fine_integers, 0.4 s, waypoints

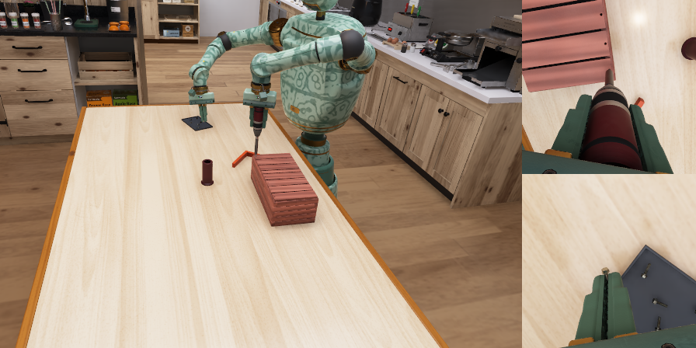R 442 -306 816, 3 28 -96, 72 -67 -17, 2. L 509 190 999, 0 0 -100, 71 -71 0, 34. Base. Camera 1341 1231 1575, -55 -66 -51, -79 60 7
44232,-30643,81603,-26619,-11223,-1957,176,50927,18982,99904,-28994,-12027,24,3352,0,0,0

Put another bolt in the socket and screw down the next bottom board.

45764,-20275,83045,-21233,-12328,-5797,281,51130,18944,100008,-29000,-12022,66,0,-3,-9,0
